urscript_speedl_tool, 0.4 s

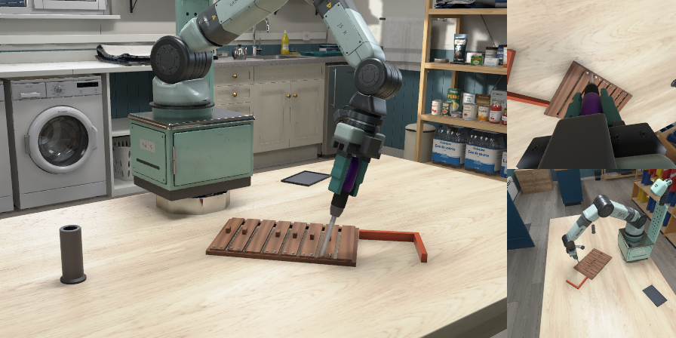R 183 327 1190, -27 96 -8, -80 -27 -54, 35. Camera 1243, 0 24 97, 100 -1 0

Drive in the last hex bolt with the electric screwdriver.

speedl(in_tool([0.016, -0.050, -0.004, -0.37, -0.08, 0.02]), a=5)
rq_move(255)
